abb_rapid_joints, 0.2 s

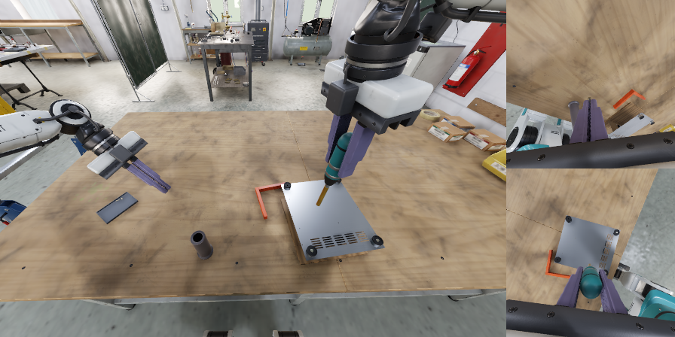R joints 123 37 -96 108 -65 101 -35, 393 -169 325, 4 -13 -99, -97 -26 0, 33. L joints 96 61 -106 84 -50 76 71, 467 266 153, -12 -56 -82, 85 -49 20, 3. Torso joints 341. Base. Head 0 45. Camera 152 0 552, 71 0 -71, 0 -100 0
T_ROB_R: MoveAbsJ [123.0,36.7,-96.2,107.9,-65.3,101.3,-34.7], vmax, fine, tool0;
T_ROB_R: g_MoveTo 33.0;
T_ROB_L: MoveAbsJ [96.2,60.9,-106.1,83.8,-50.5,76.0,71.1], vmax, fine, tool0;
T_ROB_L: g_MoveTo 2.6;
Set_torso [341.1];
Set_base [0.0,0.0,0.0];
Set_head [0.0,45.1];

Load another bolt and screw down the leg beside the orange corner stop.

T_ROB_R: MoveAbsJ [123.0,36.7,-96.2,107.8,-65.2,101.3,-34.6], vmax, fine, tool0;
T_ROB_R: g_MoveTo 0.4;
T_ROB_L: MoveAbsJ [93.9,60.6,-104.0,84.5,-48.6,75.3,62.7], vmax, fine, tool0;
T_ROB_L: g_MoveTo 5.4;
Set_base [-0.3,0.0,0.0];
